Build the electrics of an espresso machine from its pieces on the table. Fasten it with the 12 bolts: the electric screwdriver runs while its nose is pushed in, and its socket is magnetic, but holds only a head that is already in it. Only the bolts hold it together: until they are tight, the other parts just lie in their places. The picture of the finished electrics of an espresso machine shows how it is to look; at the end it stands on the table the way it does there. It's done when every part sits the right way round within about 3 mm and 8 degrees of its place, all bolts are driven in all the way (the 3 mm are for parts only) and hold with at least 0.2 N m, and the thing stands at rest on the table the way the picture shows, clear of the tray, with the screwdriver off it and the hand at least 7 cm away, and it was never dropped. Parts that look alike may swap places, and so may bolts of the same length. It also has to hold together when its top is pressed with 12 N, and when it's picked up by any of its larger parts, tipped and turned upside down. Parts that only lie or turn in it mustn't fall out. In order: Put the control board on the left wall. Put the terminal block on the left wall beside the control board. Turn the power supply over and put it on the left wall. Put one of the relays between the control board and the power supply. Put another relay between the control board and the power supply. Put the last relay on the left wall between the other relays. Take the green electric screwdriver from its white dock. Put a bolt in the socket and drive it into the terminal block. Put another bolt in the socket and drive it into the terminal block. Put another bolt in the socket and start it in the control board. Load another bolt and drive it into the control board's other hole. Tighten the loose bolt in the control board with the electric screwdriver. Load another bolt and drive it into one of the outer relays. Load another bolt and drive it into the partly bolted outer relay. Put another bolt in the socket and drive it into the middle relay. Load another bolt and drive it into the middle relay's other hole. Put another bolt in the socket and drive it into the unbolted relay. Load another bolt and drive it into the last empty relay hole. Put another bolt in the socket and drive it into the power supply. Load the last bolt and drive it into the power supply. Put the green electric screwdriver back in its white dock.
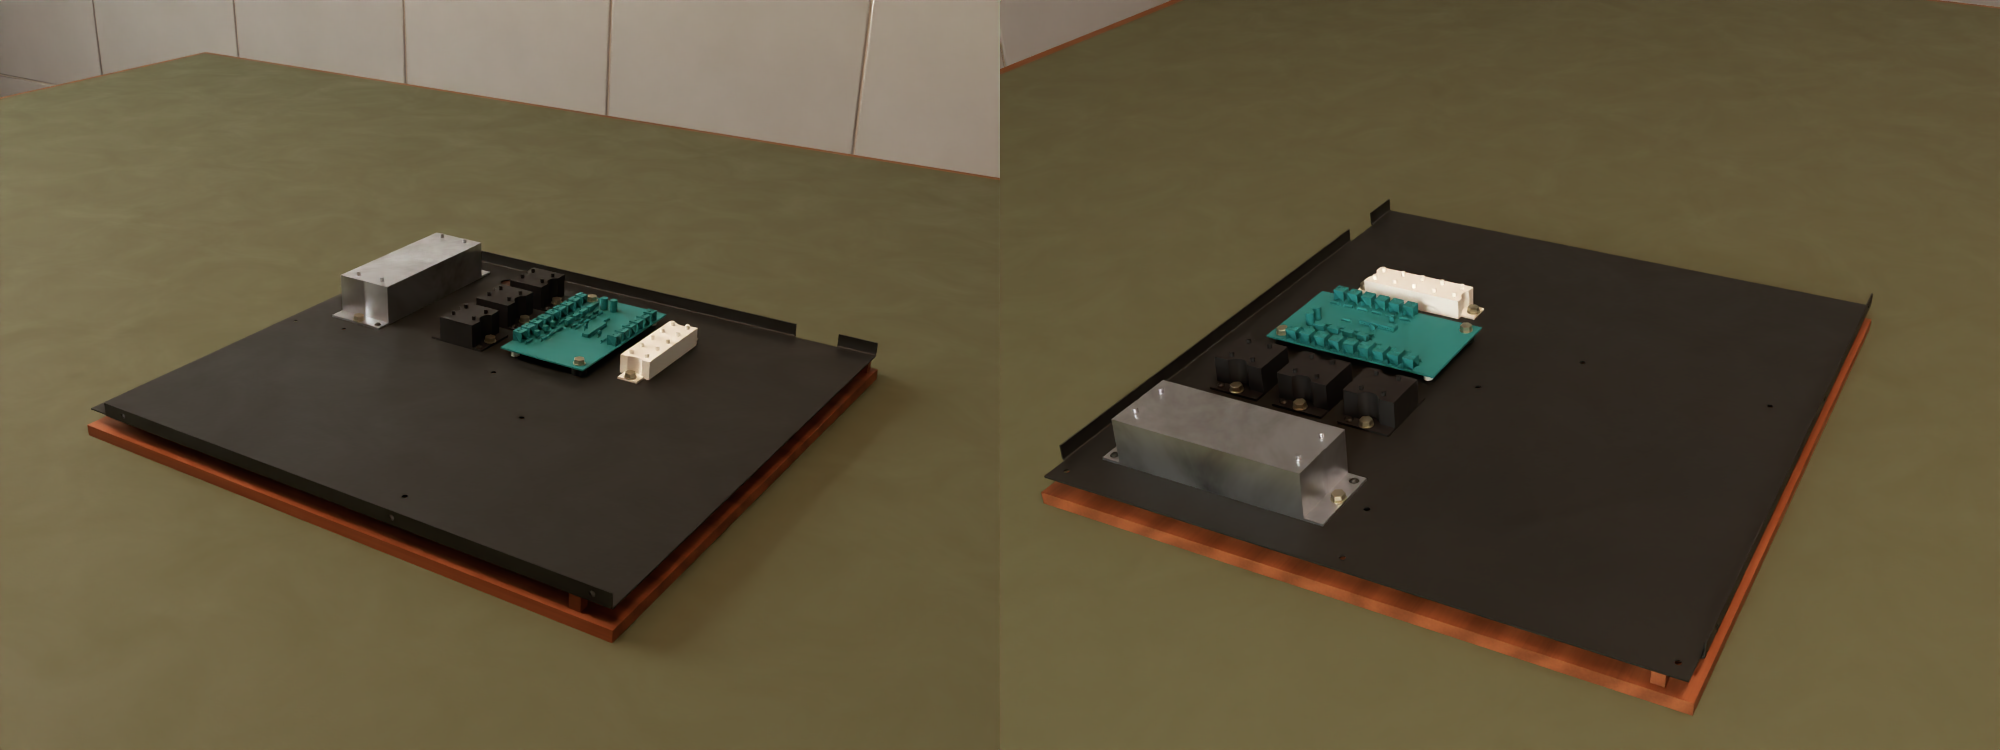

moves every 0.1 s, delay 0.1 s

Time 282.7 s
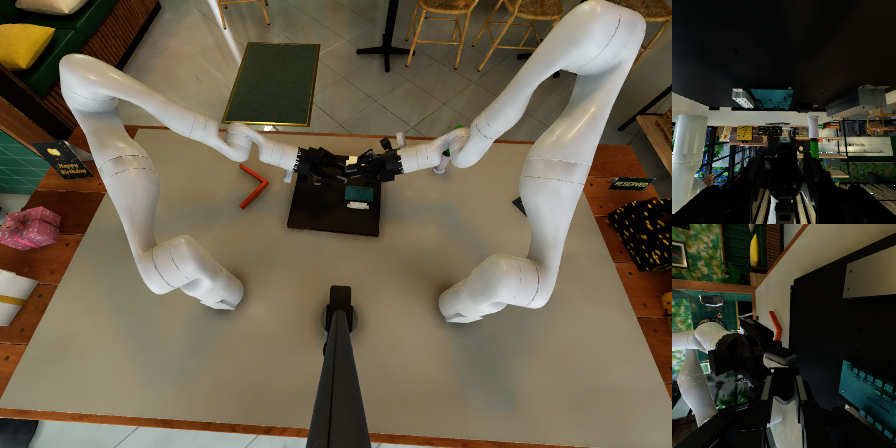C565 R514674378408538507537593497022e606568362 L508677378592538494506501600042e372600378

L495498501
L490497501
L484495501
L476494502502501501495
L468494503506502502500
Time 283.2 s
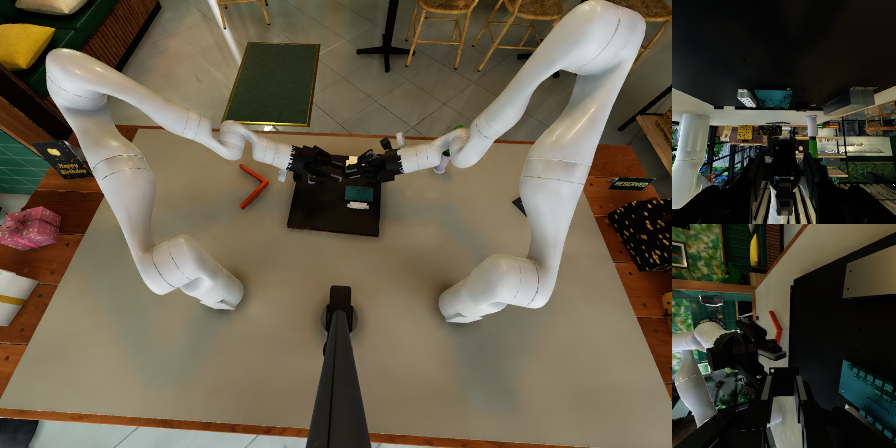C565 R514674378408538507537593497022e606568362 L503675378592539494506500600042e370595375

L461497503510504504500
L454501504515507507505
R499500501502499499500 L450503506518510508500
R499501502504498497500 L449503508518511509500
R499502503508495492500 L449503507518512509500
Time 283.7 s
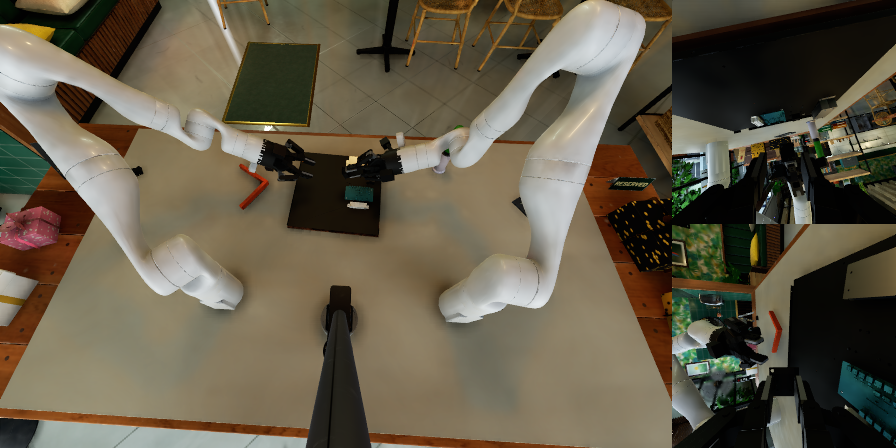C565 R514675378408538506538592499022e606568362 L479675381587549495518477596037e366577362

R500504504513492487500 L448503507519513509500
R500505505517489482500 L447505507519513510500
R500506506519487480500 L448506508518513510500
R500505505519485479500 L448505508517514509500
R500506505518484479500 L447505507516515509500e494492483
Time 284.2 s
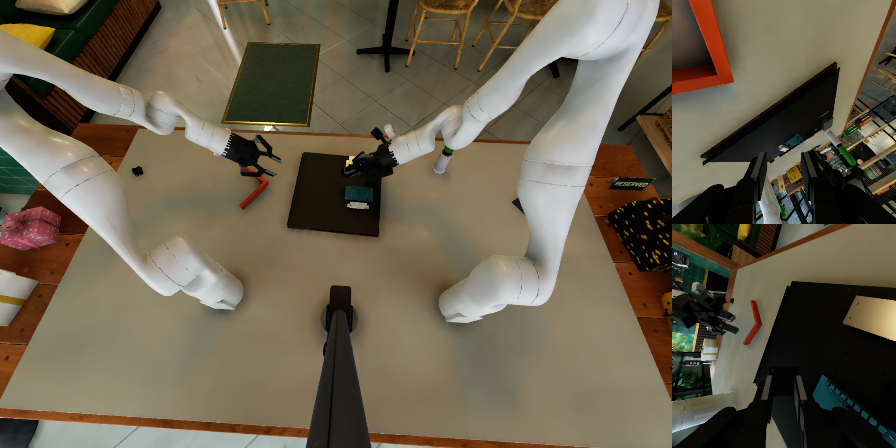C565 R514678381421561504559574533022e594557353 L450677385576565496544452576037e364565348

R500505506516484480500 L448504507516516510500
R500505506514483481500 L449504507516517510500
R501505505512483482500 L448503508515517510500
R500505504510483483500 L446504507514517510500
R500505504509483483500 L446504507514517510500
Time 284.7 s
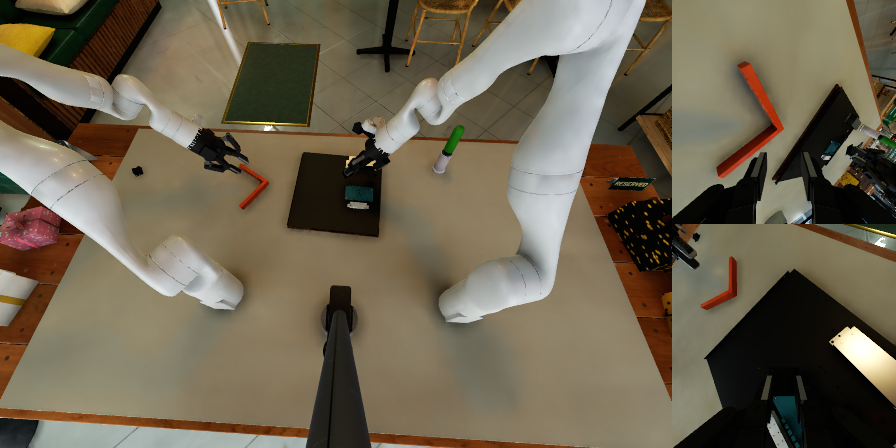C565 R514681384446584502562538568022e576548342 L422679388563578497571444542037e361561339

R500505505509482483500 L447503507513518509500e491502490
R500506505508480482500 L448503507512519510500
R501506504506479481500 L447504507511519510500
R501507504504478481500 L447504508511519510500
R501507505503477481500 L447505507510519510500
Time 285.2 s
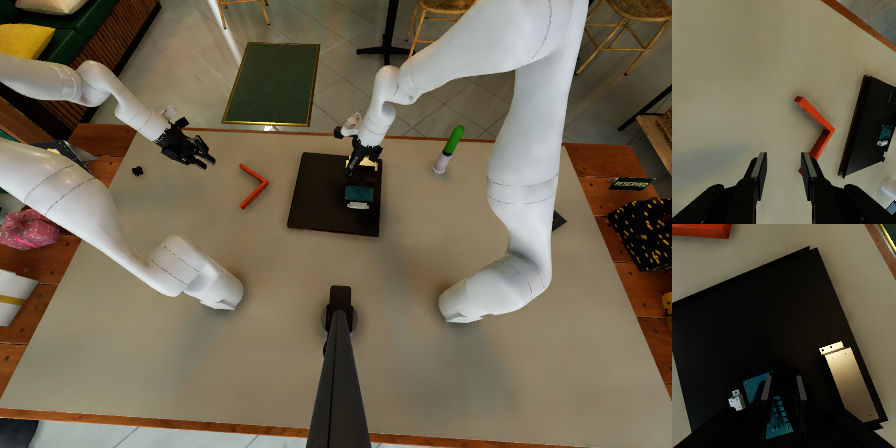C565 R515683387474597501540510591022e557548336 L392681392547588497588453502037e357561334

R501510504502479482500 L449505507509520510500e489508496
R500513503501484486500 L448504507509521510500
R501513501500490491500 L449503508508521510500
R501510500500495496500 L450503509507521510500
R501506500 L449503510506521510500
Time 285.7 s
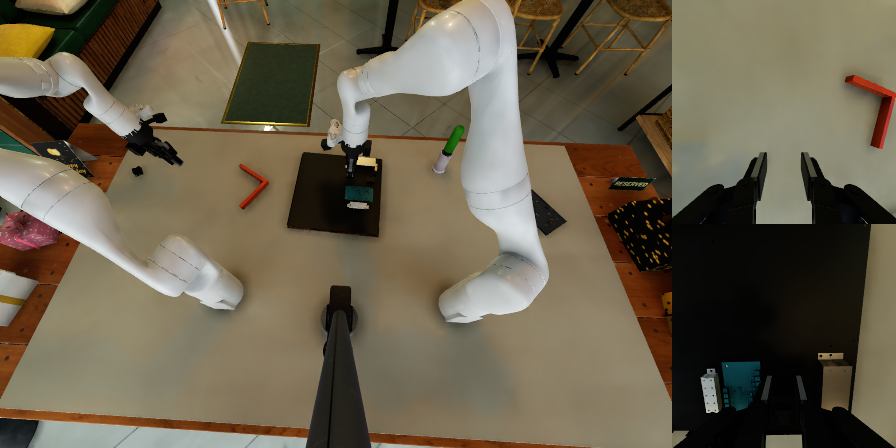C565 R515688389498600499513501599022e541555336 L364683397530595498588472461037e352565332

R501504499500500499500 L447503509506521510500
L448503507505521510500
L448502507504521510500
R500500500 L451503507503521510500
L452505507502520510500
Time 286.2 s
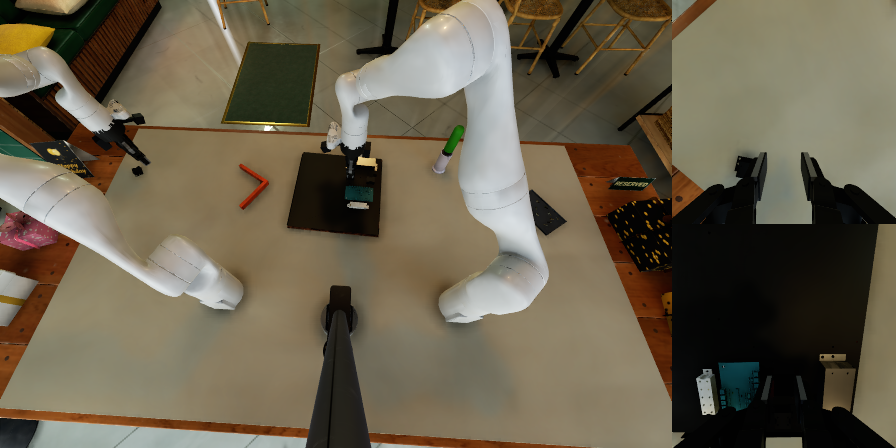C565 R515689389499600500512500599022e540556336 L335684401512599499568491427037e347571333

L461509505501516508500e491514503
L472513504501511506500
L484514502501507504500
L494511501
L499506500
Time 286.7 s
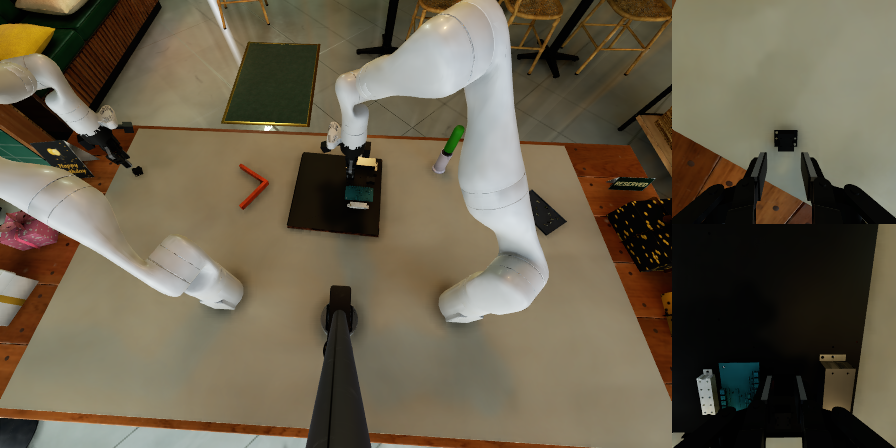C565 R515689389499600500512501599022e540556336 L319689404501600500550499413037e343578334

hold
hold
L500500501
hold
hold
hold
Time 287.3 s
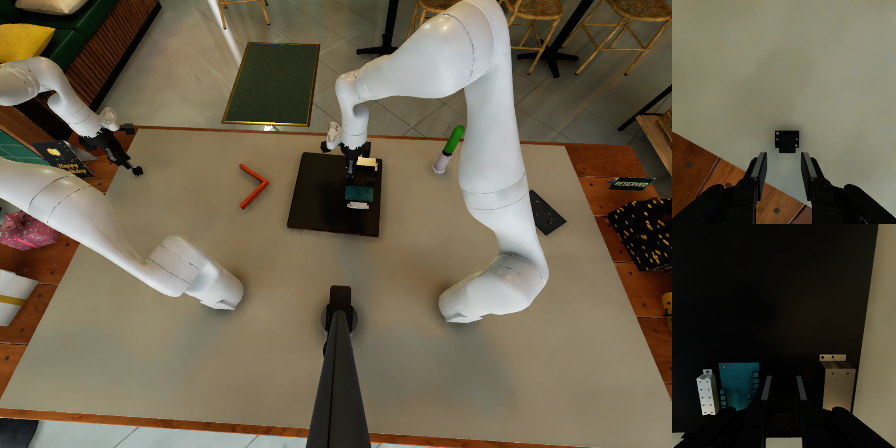C565 R515689389499600499512501599022e540556336 L319690404500600500550500413037e342579335

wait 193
Re497501499
R500502500
R500505500
R500508499
R500509499
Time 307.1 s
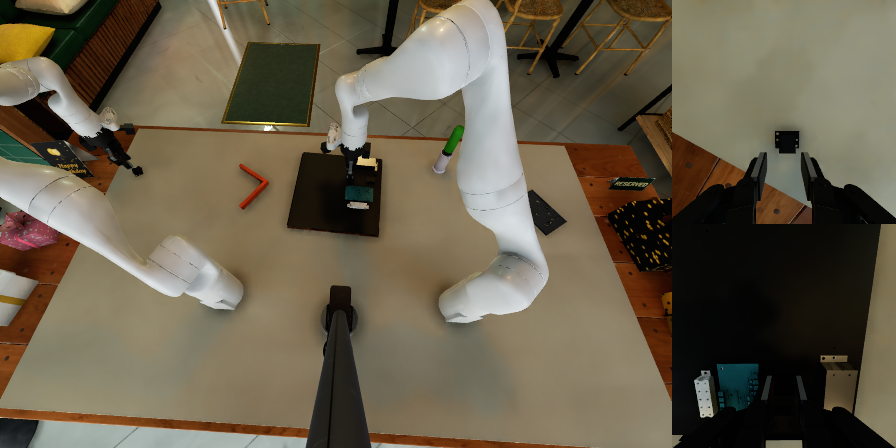C565 R515690389499600499512501599022e539557336 L319690404500600500550500413037e342579335

R500510499499500500500
R501508499
R500505500
R500503500
R500503500
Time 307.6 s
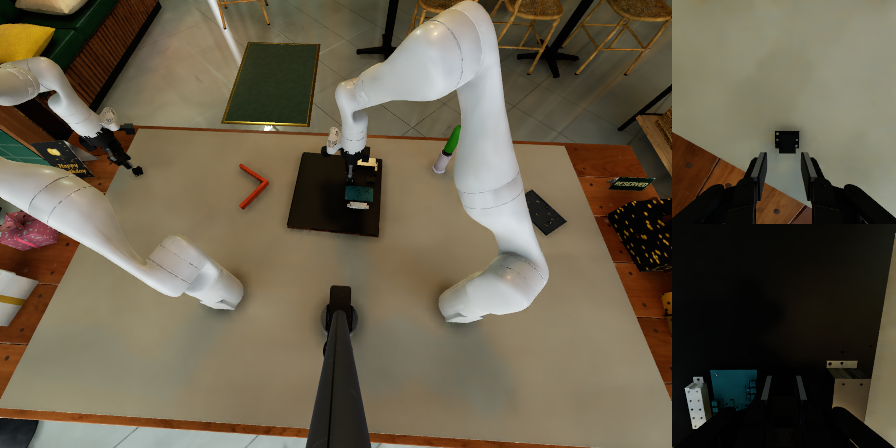C565 R515694389499600499512502599022e538559338 L319690404500600500550500413037e342579335

hold
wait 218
L500501499
R500501500 L501503499
R500500499500500500516 L501507499
L502512498
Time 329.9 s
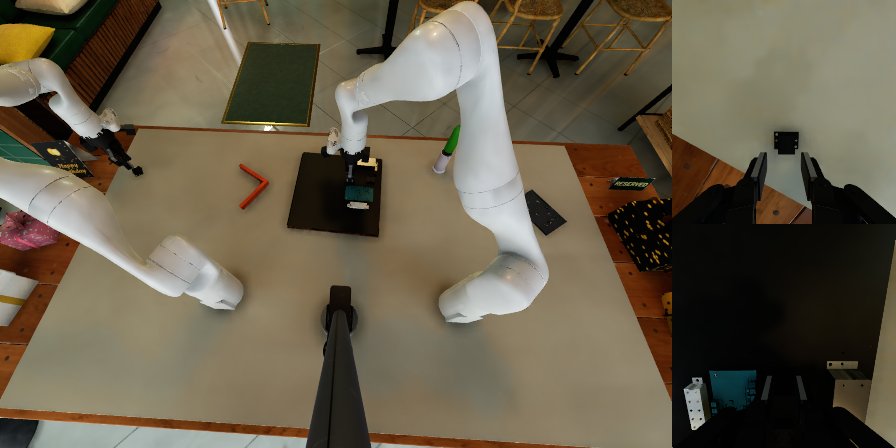C565 R515694389499600498512502599022e538559339 L320691404500600500550500413037e342579335

L503515498
L503514499
L502512500
L501508500
R500499501 L500504500500500500463
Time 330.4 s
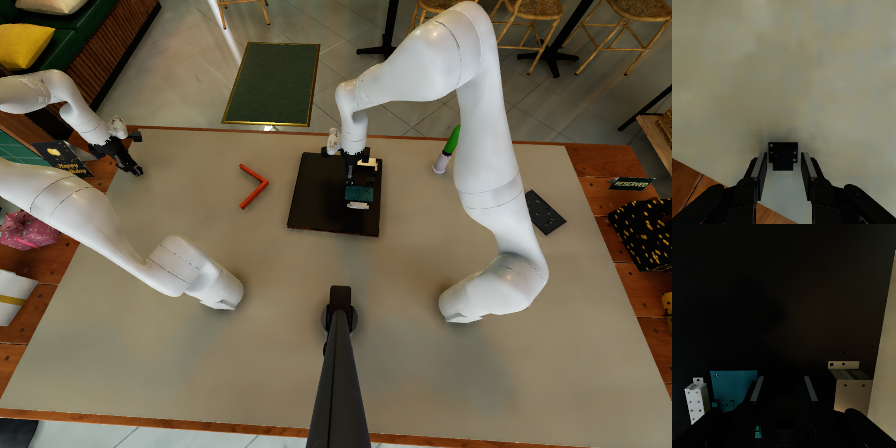C565 R515694389499600498512502599039e538559338 L321698403501600500550500413037e341581336

R500498501
R500494501
R500489500
R500485500
R500483500
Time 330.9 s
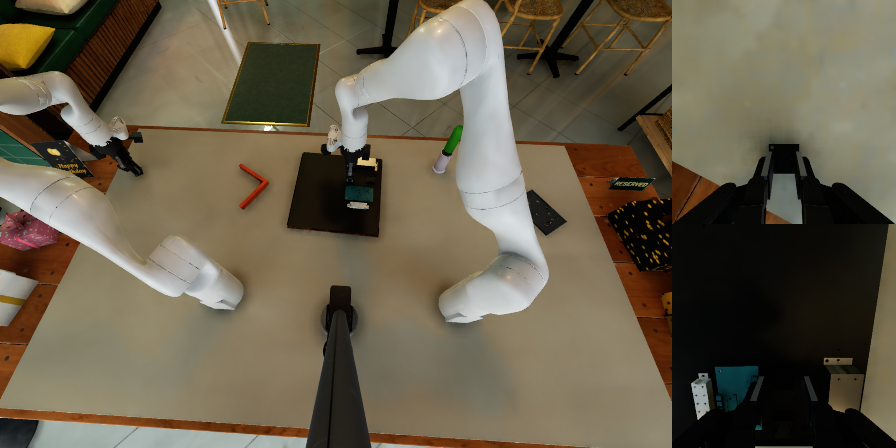C565 R515691389499600499512502599039e539558337 L321698403501600500550500413022e341582336

R500483500
R499485500
R499492500
R500497500
hold
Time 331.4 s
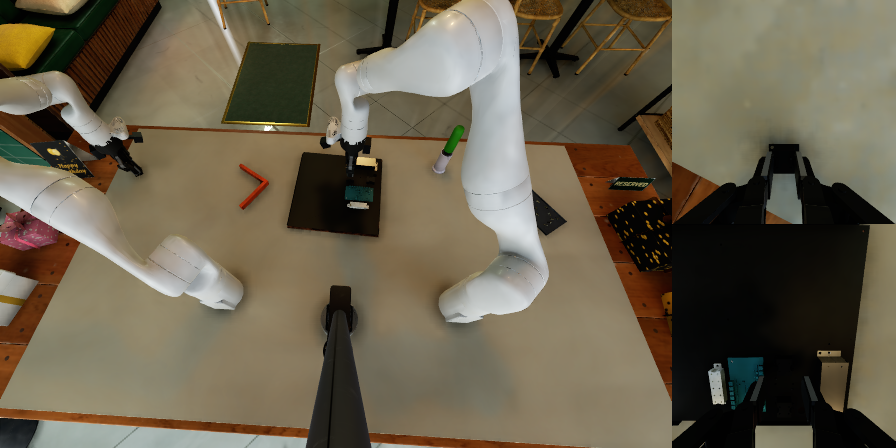C565 R515684389499600499512502599039e541554334 L321698403500600500550500413022e341582336

hold
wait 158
R500499500500500500522
R502495498501502500500 L500497500
R505489496501504501500 L501493500
R510479493502509503500 L505486500500498500500
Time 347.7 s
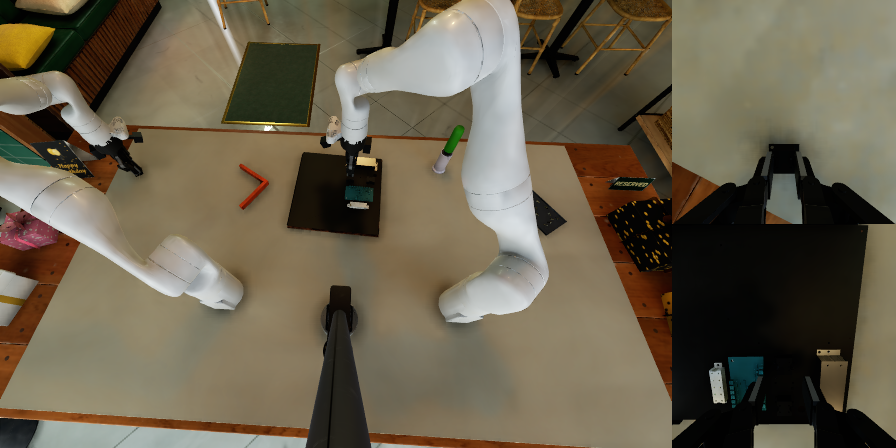C565 R516683388499600499513501599050e542553334 L321698403501600500550499413022e341582336

R516469489502515505500e520475473 L511482499500496500500
R520462485503521507500 L523481499500492500500
R523461482502525508500 L534483498500488500500
R526465481502527509500 L541487498500486500500
R528469482501528510500 L544490496499485500500e522476501
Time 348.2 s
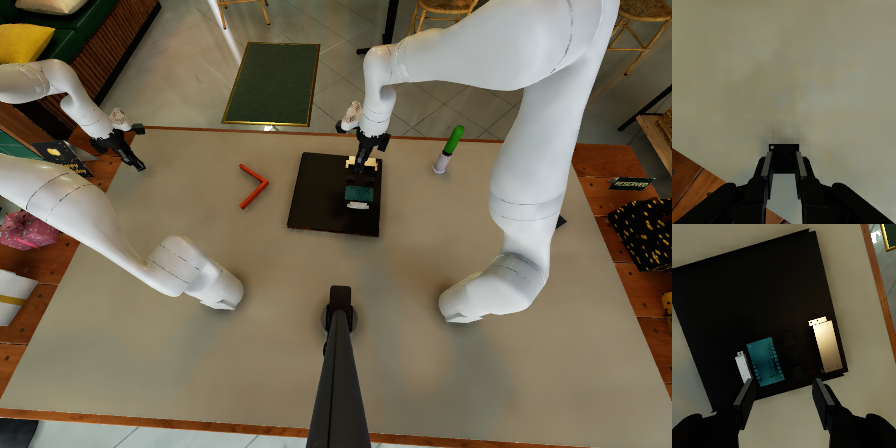C565 R524667382489599505543500590061e554540318 L330690402501600500560500420022e347572334

R529477483500529512500 L546492496499484500500
R531482484499530512500 L548492498500484500500
R531488485498529513500 L547494499500484500500
R529490488498529514500 L546496498500484500500
R529493490497528514500 L546497498500484500500
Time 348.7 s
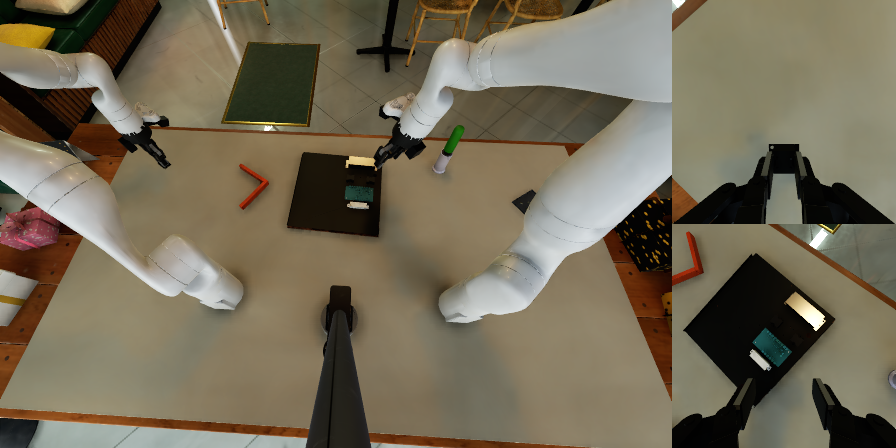C565 R540655372473595516583514554061e574530299 L355685400500600500581500442022e361560337

R529495492496528514500 L546497498500484500500
R529497494494528515500 L546497497500484499500e525487506
R529498495494527516500 L545497495500484500500
R529499497493526517500 L545498496500484500500
R530499499492526517500 L545499497500484500500
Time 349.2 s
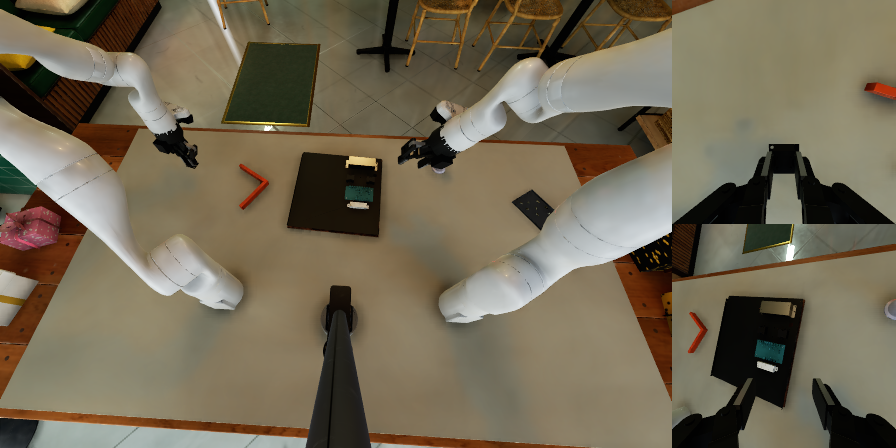C565 R555652368459587527591542503061e584528290 L380684398500600500595500469022e377551340

R530500500491525518500 L545498497500484500500
R529500501491524518500 L545498497500484500500
R529500503490523519500 L545499497500484500500
R530500505489523520500e502509546 L544501498500485500500e526496507
R530501508488522520500 L544501497500485499500
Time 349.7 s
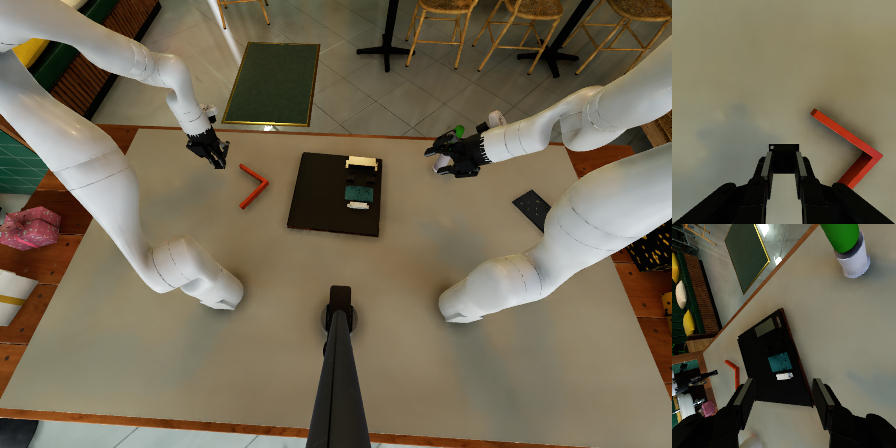C565 R571651368446576537562565457061e585529300 L405683396500600500600500500022e394546344

R529502509487521520500 L544500497500484500500
R529503511486520521500 L544499497500484500500
R529504513486519522500 L544500496500485500500
R530506515486518523500 L544500497500485500500
R530508516485518523500 L545499498500484500500
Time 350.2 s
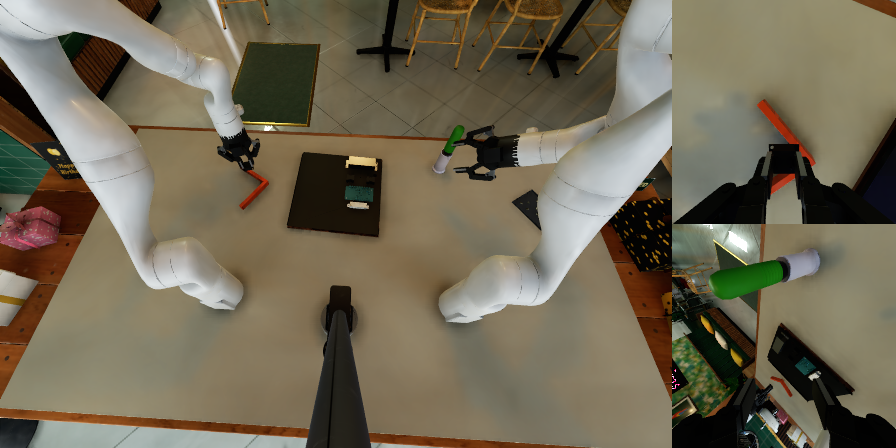C565 R587651374436562545511565425061e594538327 L429683394501600500596499529022e409544347

R529510517484517523500 L545499498500484500500
R529512518484515524500 L545500496500484500500
R528516519484514524500 L547501496500484500500
R526519519484513523500 L547501497500484500500e530504504
R522521519485511521500e540541522 L547500498500484500500
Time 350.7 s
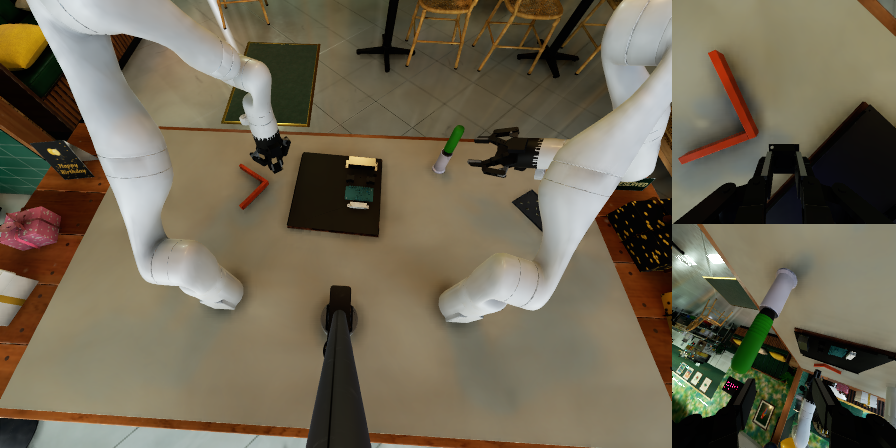C565 R604656383427547550463535414061e615557349 L454683392500600500582499557022e427544349

R518522518487509519500e541533510 L548500497500483500500
R509519517490506514500e533523502 L550500497500483500500
R500515515494504509500 L550501497500483500500
R493510511497502505500 L550502498500482500500
R493506506 L550502498500482500500
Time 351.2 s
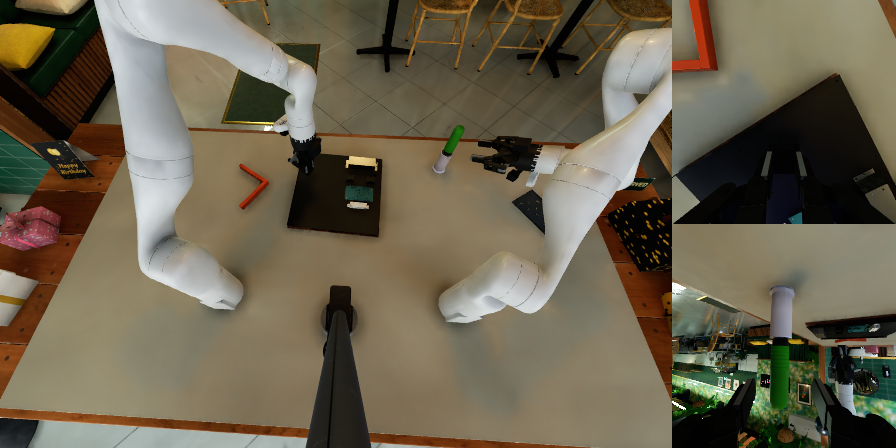C565 R612666393423535553444502417061e632573355 L481684390500600500560500580022e445548349

R494502503 L551503496500482500500
L551502496500482500500
L551503496500482500500
L550505497501483499500
L542508497500486500500e528517499
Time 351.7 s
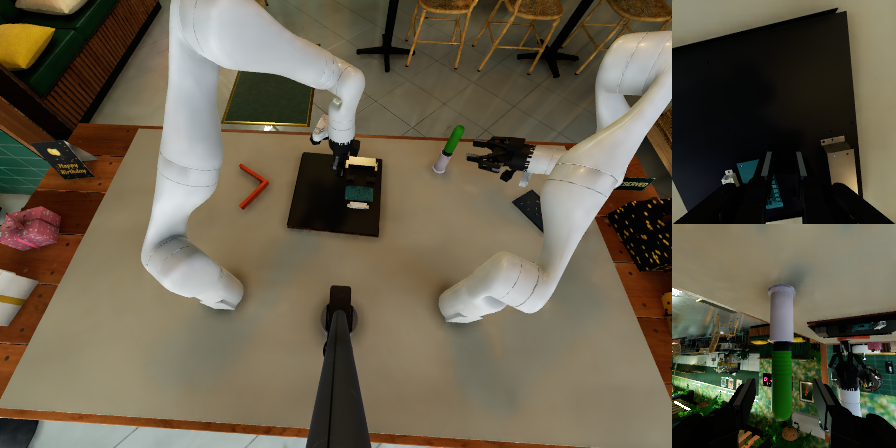C565 R610668395422534553444501417061e631574356 L509685388500600500529500596022e466555347

L531510499500489500500
L517509500500494499500
L508507500500498499500
L502504501
hold
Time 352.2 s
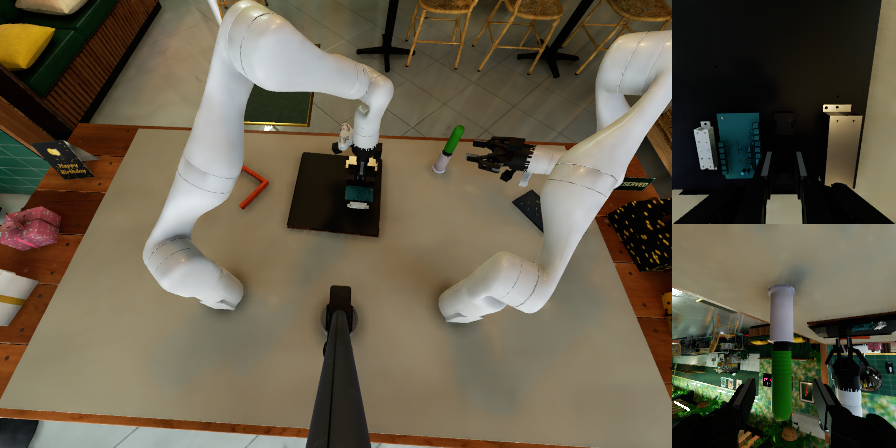C565 R610668394422535553444501417061e631574356 L524689387500600500512500599022e476562347

hold
hold
hold
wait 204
L500501500
L500503500
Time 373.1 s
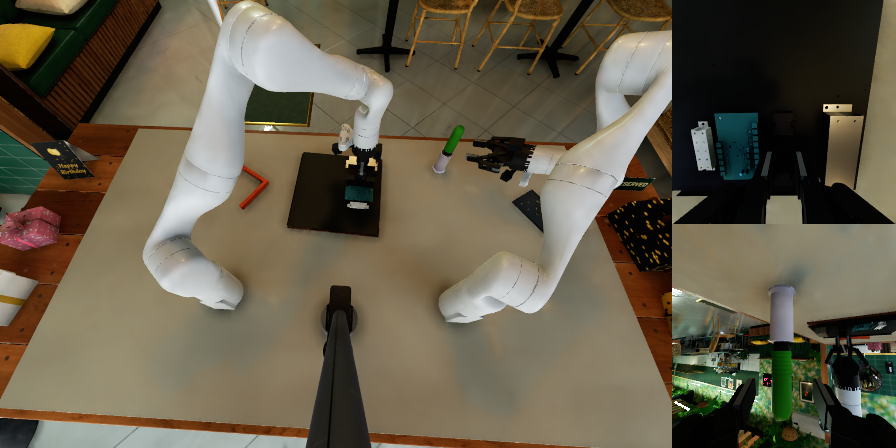C565 R610668394422534553444501417061e631574356 L524690387501600500512500599022e476562348

L500507499
L500509499500499501500
L500510500
L501508501
L500506501
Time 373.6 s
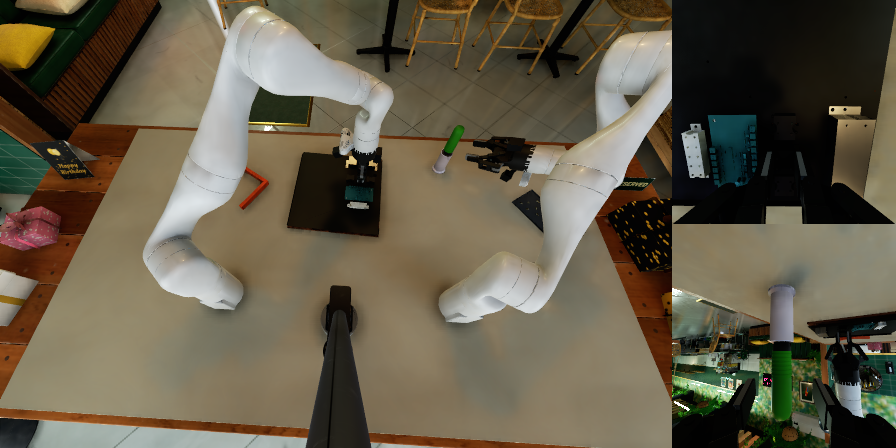C565 R610668394422534553444501417061e631574356 L524694387500600500511500599022e478564348

L500504500
hold
hold
hold
hold
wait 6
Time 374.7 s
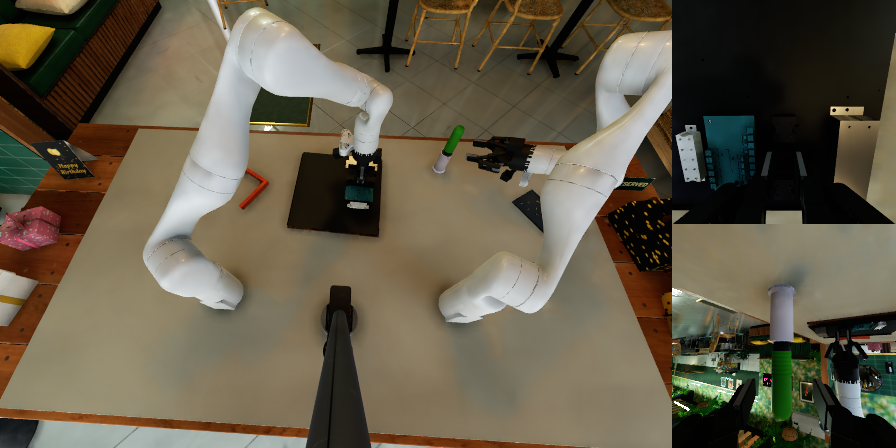C565 R610668394422534553444501417061e631574356 L524695387500600500511500599022e478564349

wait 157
L500500500
L500499500500500500516
hold
hold
hold
hold
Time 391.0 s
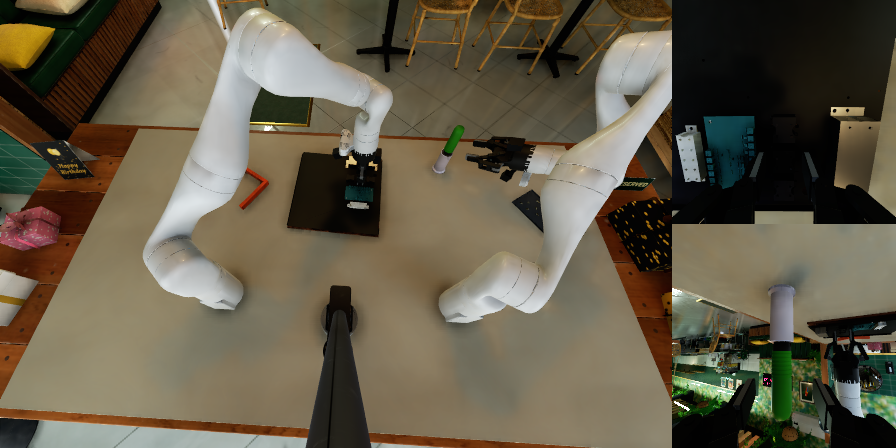C565 R610668394422534553444501417061e631574356 L524695387500600500511500599038e478565349

L500498500
L500495500
L500490500
L499485500
L495480500
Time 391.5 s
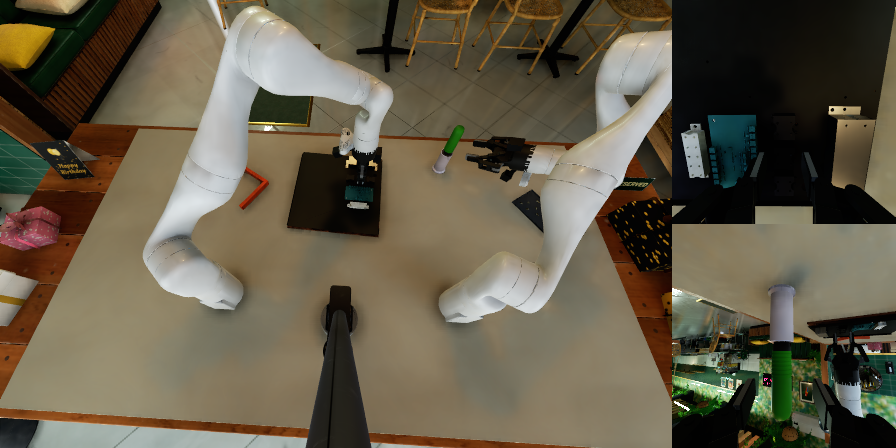C565 R610668394422534553444501417061e631574356 L524693387500600500511500599038e478563348

L487479500
L474482499500500500500
L464486497
L458490495
L454493494
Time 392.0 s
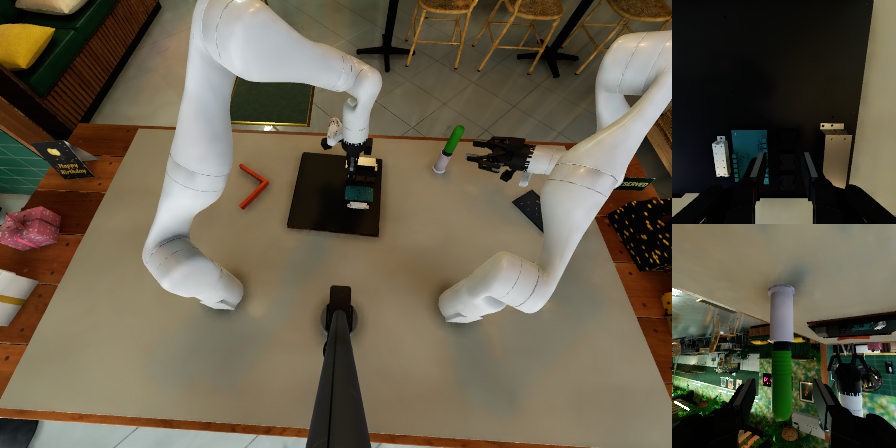C565 R610668394422534553444501417061e632574356 L514683386500600500511500599038e469555344

L452492495e468481494
L451491495
L451491496
L450492496
L450492496
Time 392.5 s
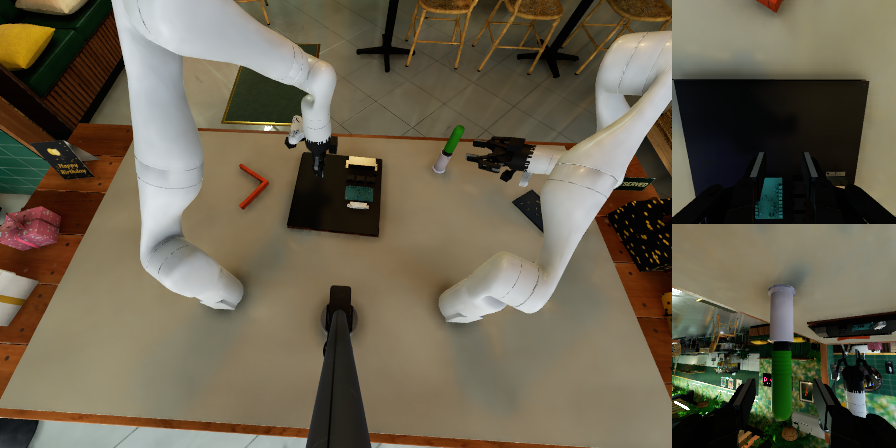C565 R610668394422534553444501417061e632574356 L488678384500600500511500599038e452544340

L451493495
L451493494
L451493495
L452492496
L453493496
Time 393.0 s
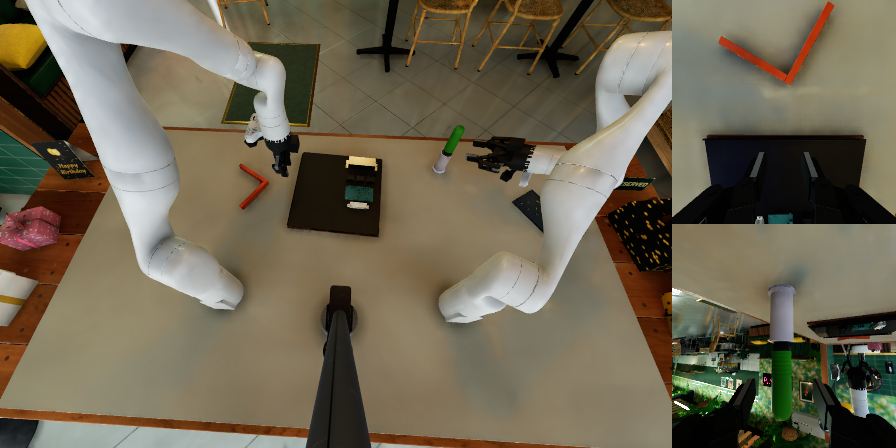C565 R610668394422534553444501417061e632574356 L461674382500600501511499599038e437537334

L457494496
L464495496
L475496498
L485498499
L493500499
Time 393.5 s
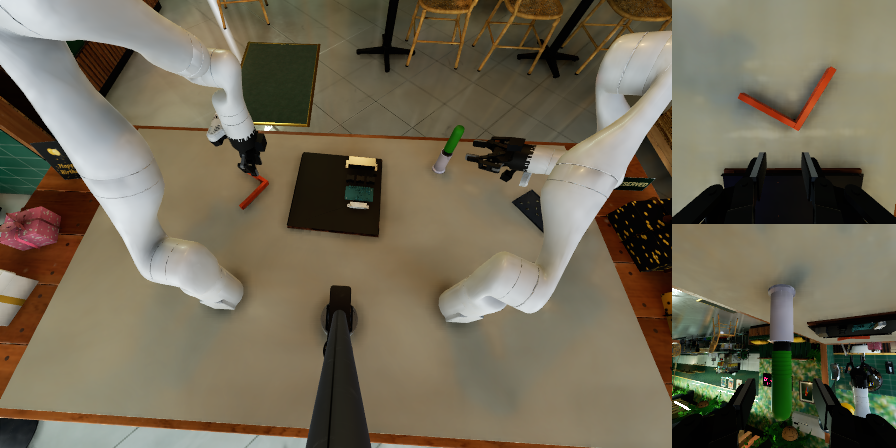C565 R610668394422534553444501417061e632574356 L440671380500600501511499599038e427534328

hold
hold
hold
hold
hold
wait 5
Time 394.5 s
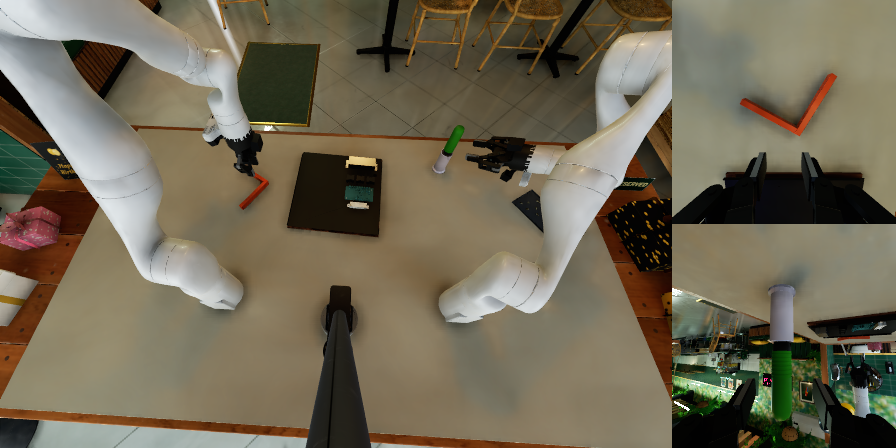C565 R610668394422534553444501417061e631574356 L438671380500600500511500599038e427534328

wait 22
R498501501
R496502503
R492504506501500500500
R489505509
R486506510501500500500
R486506511
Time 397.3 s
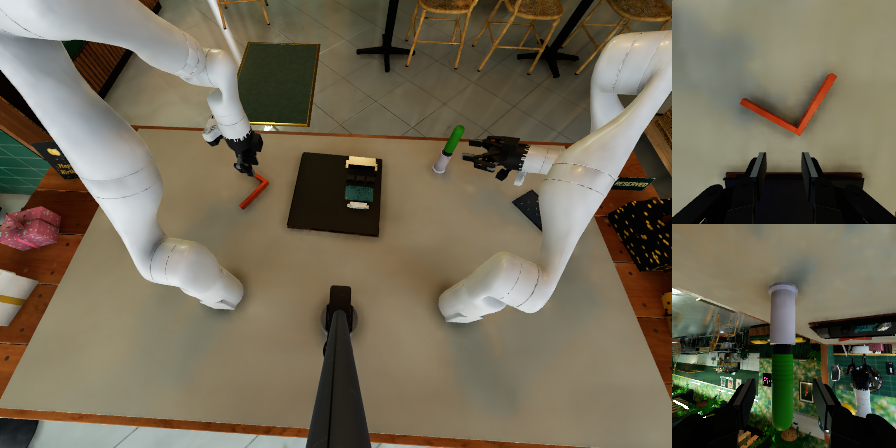C565 R607670397422534553444501417061e630575358 L438671380500600500511500599038e427534328

R485507510
R486507510501501500500
R488506507
R489504506
R493502504
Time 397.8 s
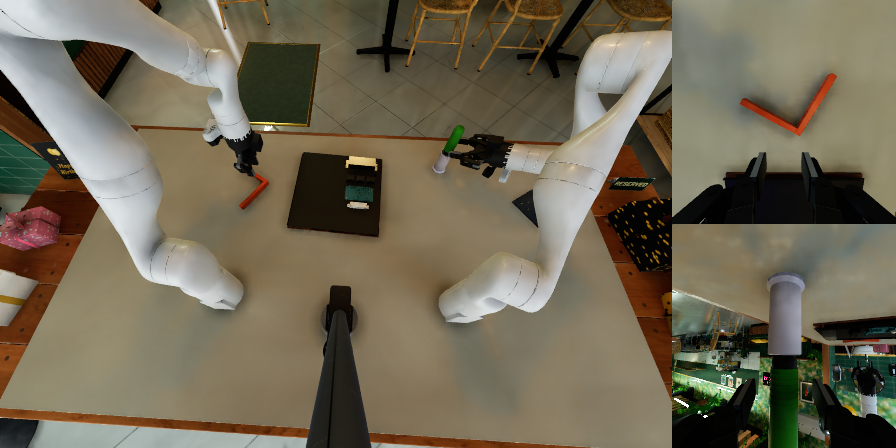C565 R599673402423533554444503418061e626577361 L438671380500600500511500599038e427534328

R496502503
hold
hold
hold
R500500500500500500460
R500500500500500500460
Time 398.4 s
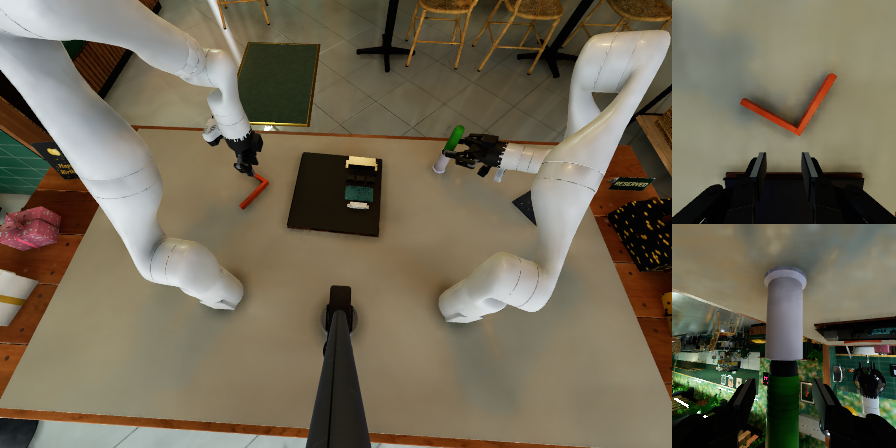C565 R597674404423533554443503418061e625578362 L438671380500600500511500599038e427534328

R500500500500500500460
R500500500500500500460
R500500500500500500490
R500500500500500500490
R500500500500500500490
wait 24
R500498500
R499496500
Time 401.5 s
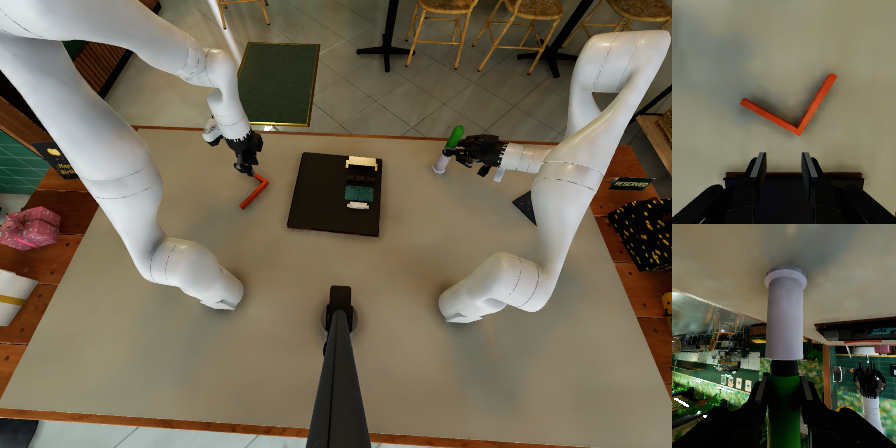C565 R597674404423533554443503418032e625578362 L438671380500600500511500599038e427534328

R499490500499500500500
R499485501
R500480501
R500477500499499500500
R501471501
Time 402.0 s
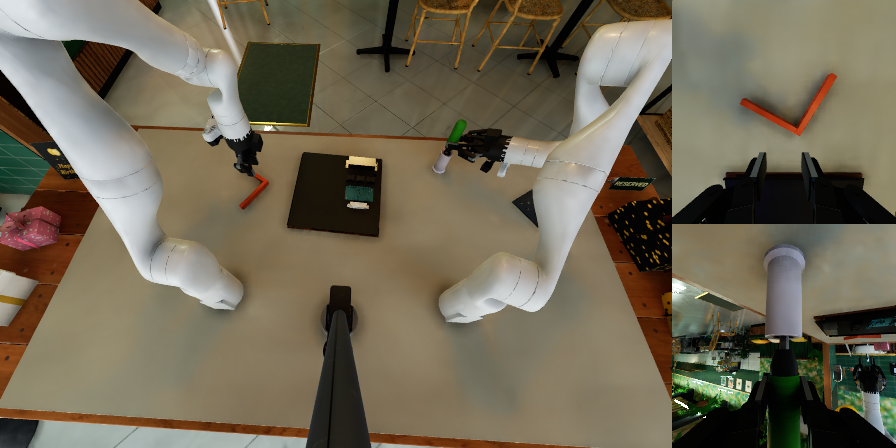C565 R597667404423534554443502418032e623572359 L438671380500600500511500599038e427534328

R501467502
R499464501500500500500
R495465499e484475483
R486472497500498500500
R476483495500497500500
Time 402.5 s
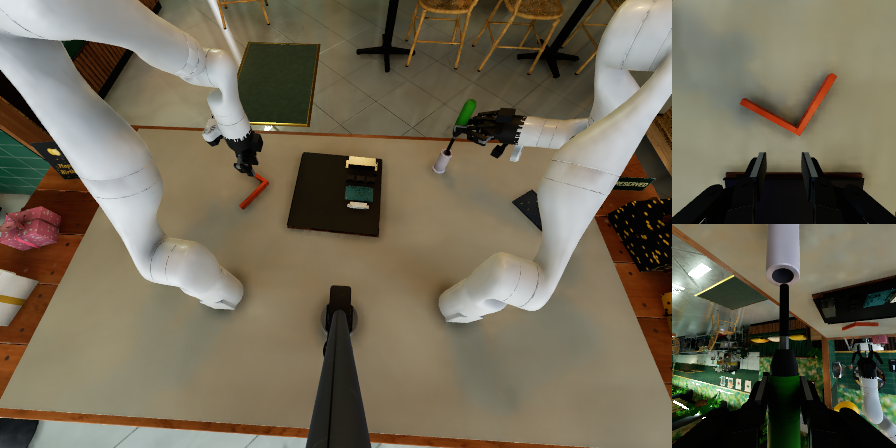C565 R595650404423535553444501417032e616559350 L438671380500600500511500599038e427534328

R464494491500496500500
R455502488500495500500
R451507487500494500500
R450509488500494500500
R449509489500494500500e475500505
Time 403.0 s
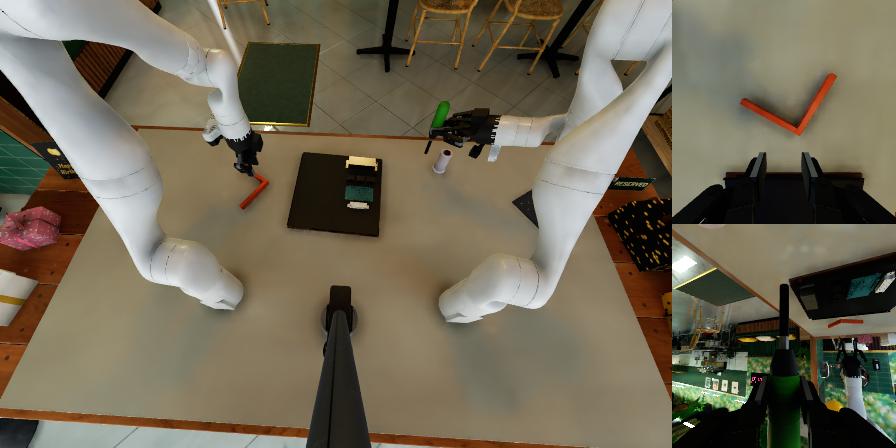C565 R573649399418535546452501413032e606553347 L438671380500600500511500599038e427534328

R449509489500494500500 L500499500501500500522
R450507489500494500500 L503497500
R450503488500494500500 L507494500
R449501488500494500500 L515488500e500498494
R449501488499494499500 L524480500
